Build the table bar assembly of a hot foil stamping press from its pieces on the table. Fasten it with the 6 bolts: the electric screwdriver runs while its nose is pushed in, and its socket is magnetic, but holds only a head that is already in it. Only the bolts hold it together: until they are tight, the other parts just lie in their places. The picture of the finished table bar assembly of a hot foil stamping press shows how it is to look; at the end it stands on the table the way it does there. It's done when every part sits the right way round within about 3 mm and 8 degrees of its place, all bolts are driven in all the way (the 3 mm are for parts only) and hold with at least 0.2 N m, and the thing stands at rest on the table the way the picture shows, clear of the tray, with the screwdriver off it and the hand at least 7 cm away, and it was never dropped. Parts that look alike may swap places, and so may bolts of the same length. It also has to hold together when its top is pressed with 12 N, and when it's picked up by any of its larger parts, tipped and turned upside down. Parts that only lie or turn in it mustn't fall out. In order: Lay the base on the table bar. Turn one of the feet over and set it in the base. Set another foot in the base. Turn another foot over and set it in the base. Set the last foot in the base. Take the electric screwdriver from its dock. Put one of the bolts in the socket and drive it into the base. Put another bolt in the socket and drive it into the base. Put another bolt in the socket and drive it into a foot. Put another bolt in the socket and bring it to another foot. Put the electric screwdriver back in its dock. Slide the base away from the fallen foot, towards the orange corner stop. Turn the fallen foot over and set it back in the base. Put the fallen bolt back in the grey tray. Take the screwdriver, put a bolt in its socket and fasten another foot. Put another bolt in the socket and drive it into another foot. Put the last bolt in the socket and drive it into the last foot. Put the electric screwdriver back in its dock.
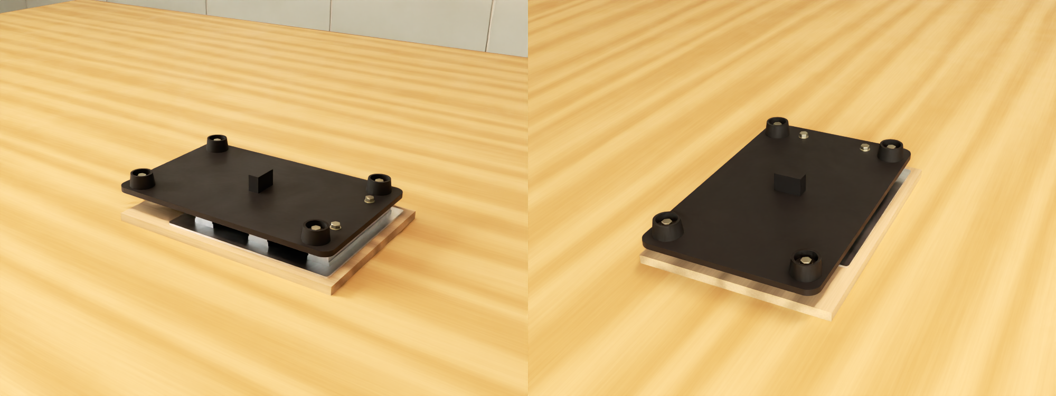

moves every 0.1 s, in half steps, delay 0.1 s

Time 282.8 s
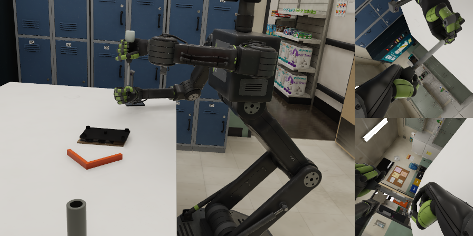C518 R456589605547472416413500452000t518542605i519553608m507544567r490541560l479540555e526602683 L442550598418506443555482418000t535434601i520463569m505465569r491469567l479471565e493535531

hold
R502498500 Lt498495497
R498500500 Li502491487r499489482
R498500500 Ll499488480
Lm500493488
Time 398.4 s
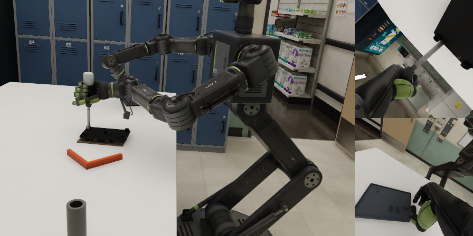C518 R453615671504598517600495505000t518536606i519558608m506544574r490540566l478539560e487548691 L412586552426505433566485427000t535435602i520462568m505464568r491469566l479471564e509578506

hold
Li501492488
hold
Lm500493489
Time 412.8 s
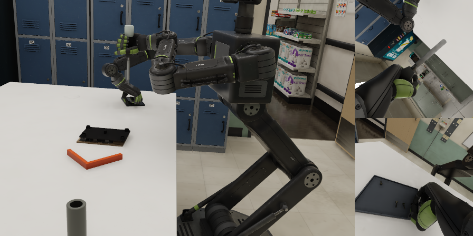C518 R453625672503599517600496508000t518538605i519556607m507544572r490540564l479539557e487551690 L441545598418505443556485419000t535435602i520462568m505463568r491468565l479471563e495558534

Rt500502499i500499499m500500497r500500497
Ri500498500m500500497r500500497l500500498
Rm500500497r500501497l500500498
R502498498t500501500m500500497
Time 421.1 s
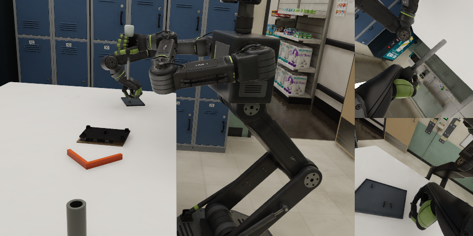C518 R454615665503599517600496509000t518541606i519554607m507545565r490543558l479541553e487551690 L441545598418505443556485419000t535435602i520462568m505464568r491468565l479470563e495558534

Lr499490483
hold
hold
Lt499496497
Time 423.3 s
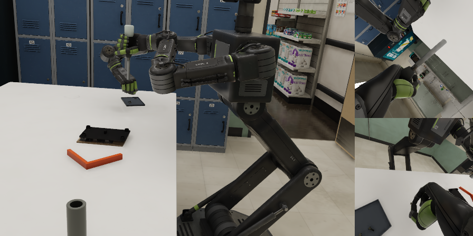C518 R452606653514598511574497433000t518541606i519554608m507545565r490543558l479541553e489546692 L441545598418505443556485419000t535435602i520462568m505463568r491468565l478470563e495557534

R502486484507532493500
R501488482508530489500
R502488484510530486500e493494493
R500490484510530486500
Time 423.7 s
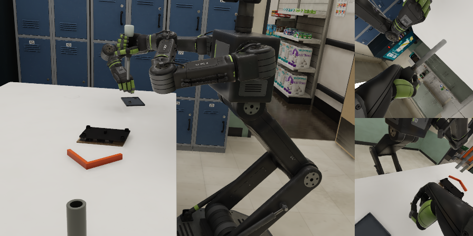C518 R452604649524596512555496417000t518541606i519554608m507545565r490543558l479541553e489546693 L441545598418505443556485419000t535435602i520462568m505463568r491468565l479470563e495557534

R500490486508530485500
R500488486508530485500 Lr499490485
R500486486508530485500
R502486486506530483500
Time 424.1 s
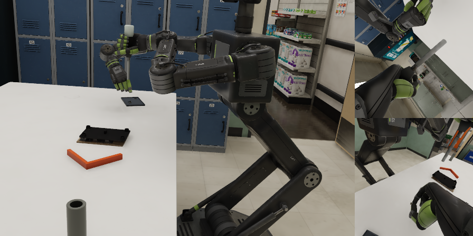C518 R452602646540591510531497405000t518541606i519554608m507545565r490543558l479541553e488546692 L441545598418505443556485419000t535435602i520462568m505463568r491468565l479470563e495558534

R504488485506530483500 Li502493488
R502488486506528483500 Ll499488486
R502490486503528481500
R504492483501530482500
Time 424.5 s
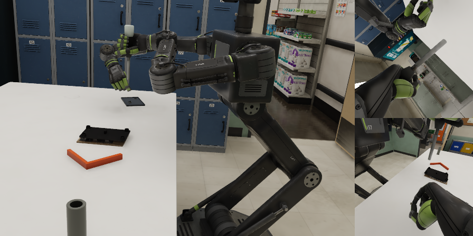C518 R452599643554584503509497400000t518541606i519554608m507545565r490543558l479541553e489546692 L441545598418505443556485419000t535435602i520462568m505463568r491468565l479470563e495558534

R504492485501532482500
R504492485499530482500
R504492485497530482500
R504490487497530482500i500498499
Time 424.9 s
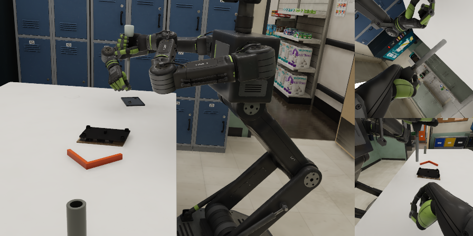C518 R453598640563577491488498401000t518541606i519554608m507545565r490543558l479541553e490547694 L441545598418505443556485419000t535435602i520462568m505463568r491468565l479470563e495558534

R504488485497530482500
R504490483495530482500 Lr499490484
R506492485495530482500
R506490485494530485500
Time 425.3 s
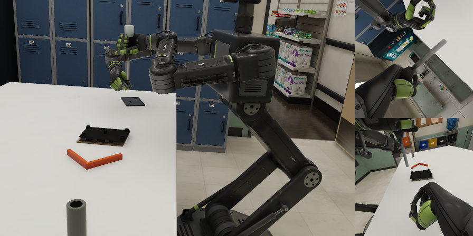C518 R454596635570566471463498407000t518541606i519554608m507545565r490543558l479541553e495549698 L441545598418505443556485419000t535435602i520462568m505463568r491468565l479470563e495558534

R506490485492530485500 Li501492488
R506490485492530483500 Lt498496498
R504492485492530483500e527518520
R506492483490530485500t501504497 Ll499489486
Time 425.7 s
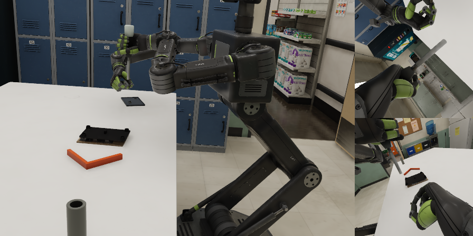C518 R454594632569556454445499417000t518541606i519554608m507545565r490543558l479541553e499550702 L441545598418505443556485419000t535435602i520462568m505463568r491469564l479470563e495558534

R506492483490528487500e531518522 Lt499496498
R506492483490528487500
R506494485488526490500e529514516
R505494489489522492500 Lr499489486
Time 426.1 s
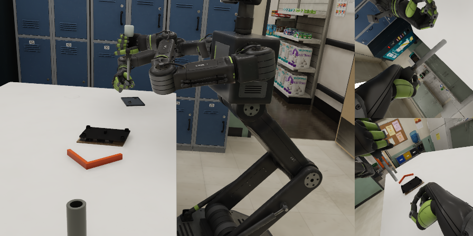C518 R454592628562545436428499430000t518541606i519554607m507545565r490543558l479541553e506553707 L441545598418505443556485419000t535435602i520462568m505463568r491469564l479470563e495558534

R503496492491518491500e522512511
R503496492493518493500
R505496489493516495500e520510509
R505494489493514495500
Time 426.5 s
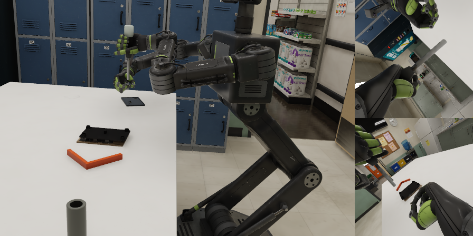C518 R454591626554537424419499441000t518541606i519554607m507545565r490543558l479541553e511555709 L441545598418505443556485419000t535435602i520462568m505463568r491469564l479470563e495558534

R505496489491512493500
R505494489491512495500
R506494487491510495500
R506494487491508493500 Lt499495497
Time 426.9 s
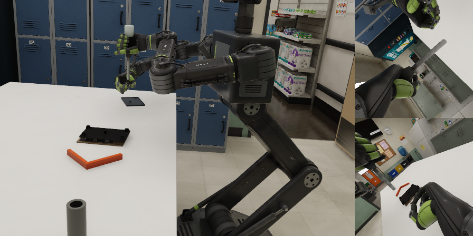C518 R454590623548528417413499450000t518541606i519554607m507545565r490543558l479541553e514557711 L441545598418505443556485419000t535435602i520462568m505463568r491469564l479470563e495558534

R506494485489506493500
R506492483487502494500 Lr499489487
R505494481487500492500
R503494481487500492500
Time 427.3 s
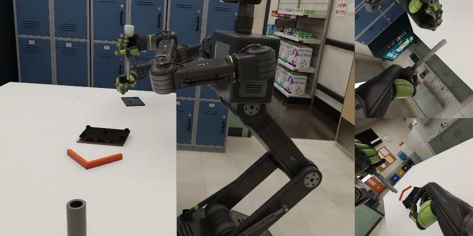C518 R455589620547519414412500452000t518541606i519554607m507545565r490543558l479541553e516561710 L441545598418505443556485419000t535435602i520462568m505463568r491469565l479470563e495558534

R503494481485500492500i500498500
R503494481484500490500
R503492479482500490500
R503490477482500490500
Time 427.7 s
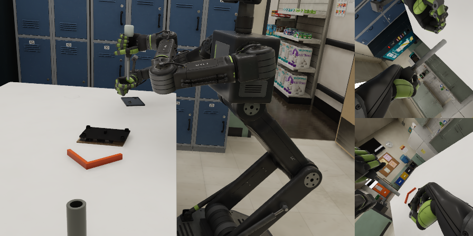C518 R455588616548506412412500452000t518541606i519554608m507545565r490543558l479541553e516569708 L441545598418505443556485419000t535435602i520462568m505463568r491468565l479470563e495558534

R504492473480500489500
R504490469478500487500
R504490469476500487500e507560465 Li502493487
R504492471478500487500e511560462
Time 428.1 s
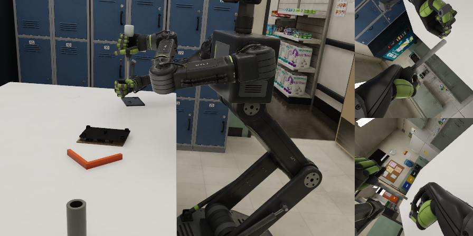C518 R455585609548485413412500452000t518541606i519554608m507545565r490543558l479541553e517582701 L441545598418505443556485419000t535435602i520462568m505463568r491469565l479470563e495558534

R505494475480500489500
R505492479485500492500e506534473 Ll498489486
R504492485491500495500
R503496493
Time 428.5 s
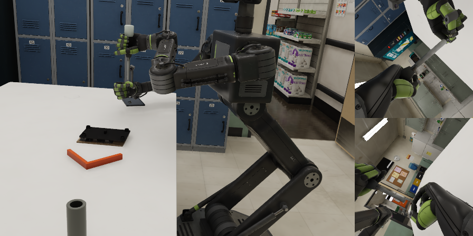C518 R456584605546472416412500452000t518541606i519554608m507545565r490543558l479541553e519589696 L441545598418505443556485419000t535435602i520462568m505463568r491469565l478470563e495558534

hold
Li501493487
Lt499496496
hold
Ll499489485
hold
hold
Lt499497498
Lt499497499r498489487
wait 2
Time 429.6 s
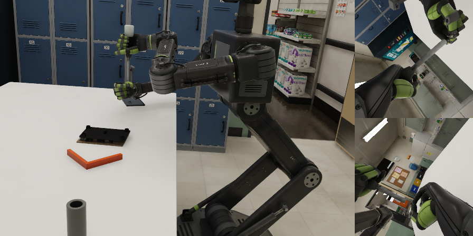C518 R456584605546472416412500452000t518541606i519554608m507545565r490543558l479541553e519590695 L441545598418505443556485419000t535435601i520462568m505463568r491468565l479470563e495558534

Lr499489487
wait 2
L502500498e499494494
L501506494500502500500r499490486
L501506494e499494492
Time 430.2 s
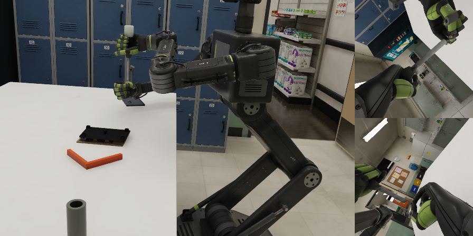C518 R456584605546472416412500452000t518541606i519554608m507545565r490543558l479541553e519590695 L441546597418505443556485418000t535435602i520462568m505463568r491468566l479470563e495557533

hold
hold
Lr499490485
Ll499488486
hold
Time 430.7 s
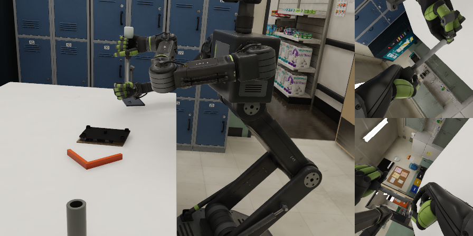C518 R456584605546472416412500452000t518541606i519554608m507545565r490543558l479541553e519590695 L441546597418505443556485418000t535435602i520462568m505463568r491468565l479470563e495556532

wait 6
Lr500490484
hold
Lt498496498l500488486
Li501492488
L502500500l499489486
L502504500e498492500
L504506499m500494489r499489485e497486496
L504504497e497486496
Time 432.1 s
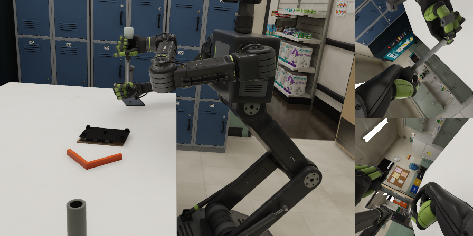C518 R456584605546472416412500452000t518541606i519554608m507545565r490543558l479541553e519590695 L441548597418505443555485418000t534435602i520462568m505463568r491469564l479470563e495555532

L502502498e498486498
L502502498e498484498
L504500499
Lr498489486e496484501
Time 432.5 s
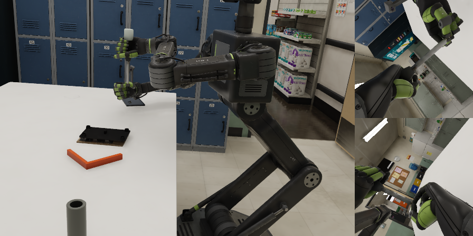C518 R456584605546472416412500452000t518541605i519554608m507545565r490543558l479541553e519590695 L441549597418505443556485418000t534435602i520462568m505463568r491469564l479470563e494553531

R504496497t501503499i501497498 L502498500l498489486e496478501
R502496500t500501500i501496497l500500499 Le498480498
R502496500 L501494496t499495497e499480496
R504498497 L504498497i502493488l499489486e500504502
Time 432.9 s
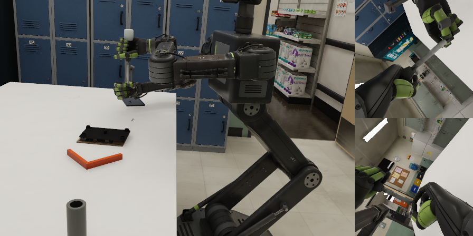C518 R456583605546472416412500452000t518543604i519553608m507545565r490543558l478541552e519590695 L441549598418504443556485418000t534435602i520462568m505463568r491469564l478470563e494549531

hold
hold
hold
hold
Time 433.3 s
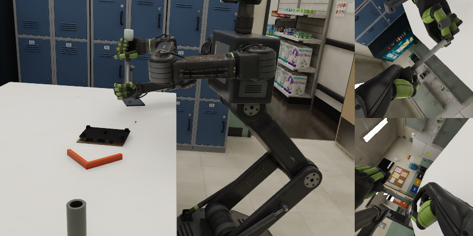C518 R456583605546472416412500452000t518542605i519553607m507545565r490543557l478541552e519590695 L441549597418505443555485418000t535435602i520462568m505463568r491469564l478470563e494549531

Lr499489487
L502498498
L501498496e500488498
hold
L504496497t499496497e498480500
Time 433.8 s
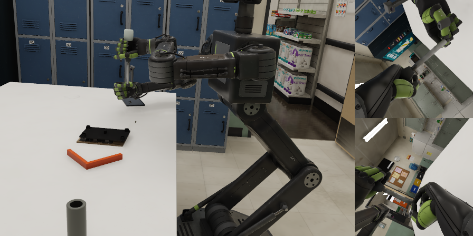C518 R456583605546472416412500452000t518542605i519553607m507545565r490543557l478541552e519590695 L441549597418505443556485418000t535435602i520462568m505463568r491469565l478470563e494548530

L506500501500500500500
L507496503e499480504
Re498502500 Ll500489486
Le498492502
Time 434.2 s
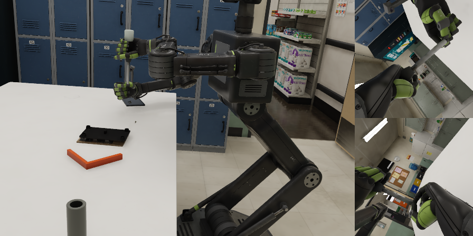C518 R456583605546472416412500452000t518542605i519553607m507545565r490543557l478541552e519590695 L441549598418504443556485418000t535435602i520462568m505463568r491469565l478470563e493544531

Re498504502 Li501493487m501494489
hold
hold
Lr499489487
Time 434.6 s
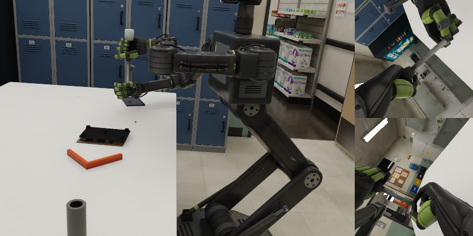C518 R456583605546472416412500452000t518542605i519553607m507545565r490543557l478541552e519590696 L441548598418504443556485418000t535435602i520462568m506463568r491469565l479470563e493542531

Ll499489486
hold
hold
Lm500494489
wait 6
Ll498489486
hold
hold
hold
Ll499489486
Lr499489488
hold
hold
hold
Lt499497498r499490486
hold
hold
Li502493488
hold
Ll499489485
Lr499490485
hold
hold
hold
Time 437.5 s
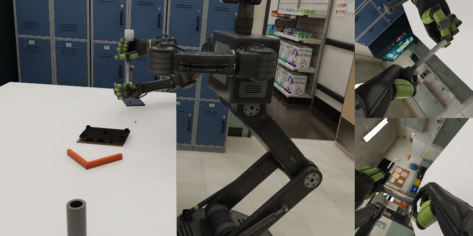C518 R456584605546472416412500452000t518542605i519553607m507545565r490543557l478541552e519591696 L441549598418504443556485418000t535435602i520462568m506463568r491468565l479470563e493543530

hold
hold
Lr499490485
Ll500488486
Lt499496498
Li501492488r499490484
Ll499489486
hold
hold
Lt499496497l499489486
hold
hold
Lm500494488r499489486
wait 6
Ll498489486
hold
Lr499489487
hold
Li501493487l499489486
hold
hold
hold
Lt499497498
Lr498489487
Lm500494489
hold
hold
Lr499489487
hold
Ll500488486
hold
hold
hold
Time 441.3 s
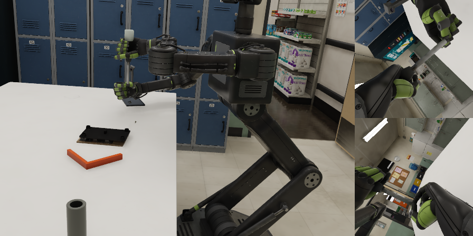C518 R456583605546472416412500452000t518542605i519553607m507545565r490543557l478541552e519591696 L441549598418504443556485418000t535435602i520462568m505463568r491468565l478470563e493543530

Ll499489486
hold
hold
hold
Ll499489486
Li502493487
hold
Lt499496498
hold
hold
Ll498489486
hold
Lr499489488
Ll499489486
Lm501494489
hold
Lr499490486
hold
Li501492488
hold
hold
hold
Lr499490485
hold
Lm500494489
hold
Ll499488486
hold
hold
hold
hold
Lr499490484
hold
Ll500488486
Ll499489486
hold
Lt498496497
hold
Lr499489486
hold
hold
Li501493487
hold
Lm500494489
hold
hold
Lt499496498r499489487
hold
hold
hold
hold
hold
Li502493487
hold
hold
Lr498489487
hold
Lt499496497
hold
Lr499489487
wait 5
Li501493487
Ll498489486
hold
hold
Ll499489486
hold
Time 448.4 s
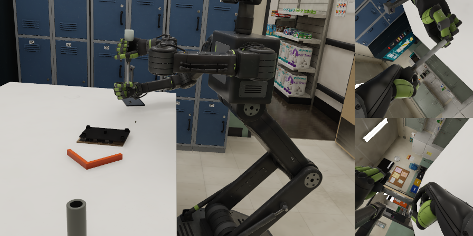C518 R456583605546472416412500452000t518542605i519553607m507545565r490543557l478541552e519591696 L441549598418504443556485418000t535435602i520462568m505463568r491468565l478470563e493543530

hold
Lm500494488r499489488
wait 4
Lr499490486l499489486
hold
L504484497
L503468495
L503464479e502462484
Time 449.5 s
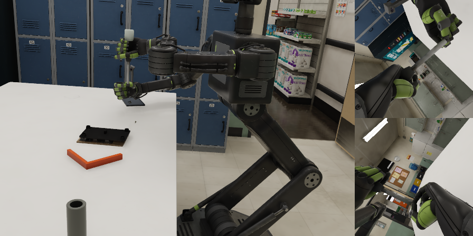C518 R456584605546472416412500452000t518542605i519553607m507545565r490543557l478541552e519591696 L441548598418504443556485418000t535435602i520462568m505463568r491468566l478470563e493542530

L504470457
L506480432r499490485
L510492416l500489486e515498419
L509498408502502500500
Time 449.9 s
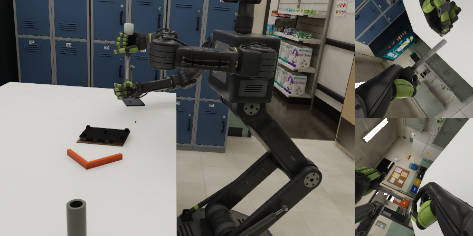C518 R456584605546472416412500452000t518542605i519553607m507545565r490543557l478541552e519590695 L442543589418504443555485418000t535435602i520462568m505463568r491468565l478470563e494537522

L507504408
L507510408t499497498
R502496500 L509510406
L507514408502500498500l499489486
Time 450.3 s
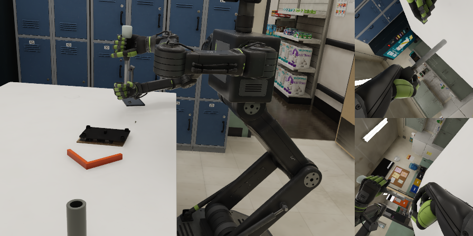C518 R456584605546472416412500452000t518542605i519553607m507545565r490543557l478541552e519590695 L443544569417504445554486417000t535435602i520462568m505463568r491468565l479470563e500539501

L505518410
L505522410m501494489
L505522410500502500500
L508524412
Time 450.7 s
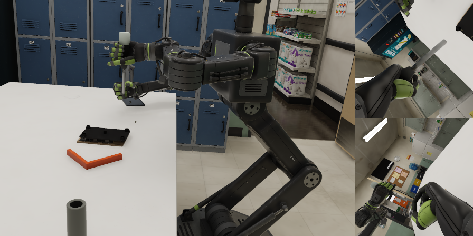C518 R456583605546472416412500452000t518542605i519553607m507545565r490543557l478541552e519590695 L443548549417505445554486417000t535435602i520462568m505463568r491468564l479470563e512543483

L508524416
L508524428502500498500
L508522440
L510516456
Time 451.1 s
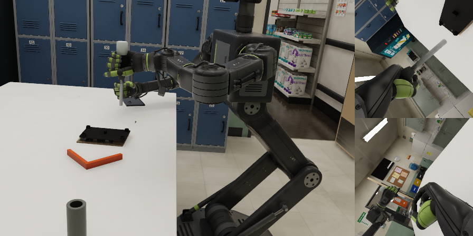C518 R456583605546472416412500452000t518542605i519553607m507545565r490543557l478541552e519590695 L444554531416505446553486417000t535435602i520462568m506463568r491468564l479470563e528547469

L514510470m500494489
L514502482
L507498493
Ll498489486
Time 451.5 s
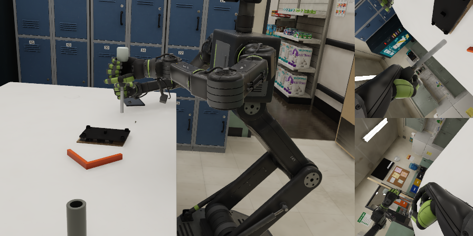C518 R456583605546472416412500452000t518542605i519553607m507545565r490543557l478541552e519590695 L446557524416505446553486416000t535435602i520462568m506463568r491468564l479470563e536548464

hold
hold
L502496500502502500500l499489486
Lt499496498
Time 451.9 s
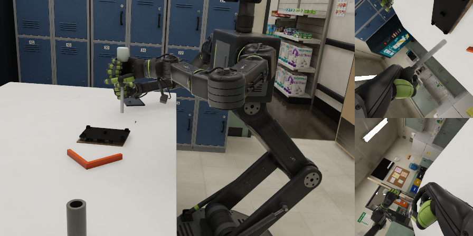C518 R456583605546472416412500452000t518542605i519553607m507545565r490543557l478541552e519590695 L446558524416505446553486417000t535435602i520462568m506463568r491469564l478470563e536548464

R502498502505500503500t500507497i501493496m500500501r500499501l501500501
R502500502513500508500t502514492i503486491e501494506
R503500504522500513500t502515491i503486490m500500499r500500499l500501500e501492508 Li501492488r498489487
R503498504529500516500t503519487i504482487e498484512
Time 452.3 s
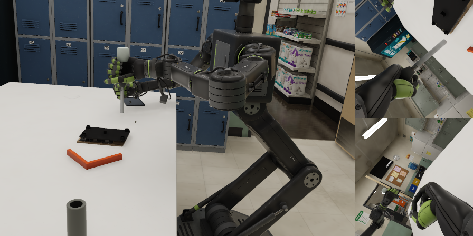C518 R456584605547477415412500452000t518543605i519552607m507545565r490542558l479541552e519589696 L446557524416505447552486416000t535435602i520462568m506463568r491469564l478470563e537548464

R501496506535500519500t502516489i503485489m500500497r500501498l500501498e494476517
R501496506542500524500t503519486i504481486e491468521 Lr499489487
R501496504544500526500t503517488i504483488m499500500l501500500
R501498504544500526500t501509494i502491494m500499505r500500503l500499501
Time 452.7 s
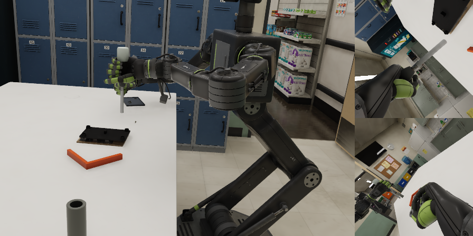C518 R456585606548512413412500452000t518543606i519552608m507545563r490543556l478542551e517581701 L446558524416505446553486416000t535435602i520462568m506463568r491468564l478470563e537548464

R500498502544500524500t500498499i500501499m500499506r500497505l500498505
R502498502544500524500t500494501i500504500m500499509r500498505l501498507 Lm500494489
R502500502544500526500l501498506
R502500502544500526500i500503500m500500505r500500502l500499504 Li502493487l500489486
